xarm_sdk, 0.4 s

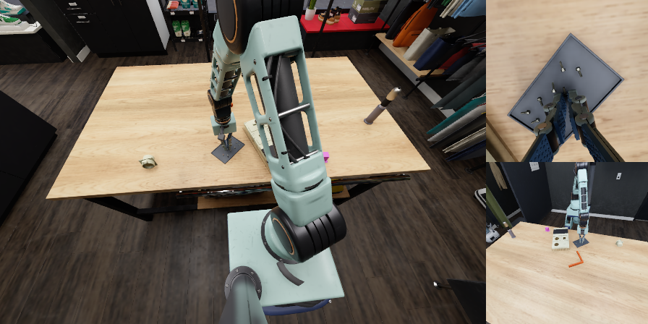R 456 164 783, -1 0 -100, -15 99 0, 6. Base. Camera -14 129 1430, 50 -5 -87, -9 -100 0
arm.set_servo_cartesian([456.4, 164.3, 783.2, -180.0, -0.4, -171.4])
arm.set_gripper_position(39)
base.move(0.0, 0.0, 0.0)

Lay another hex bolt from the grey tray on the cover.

arm.set_servo_cartesian([452.8, 157.5, 802.0, -179.8, 0.0, -168.4])
arm.set_gripper_position(40)
base.move(0.0, 0.2, 0.0)
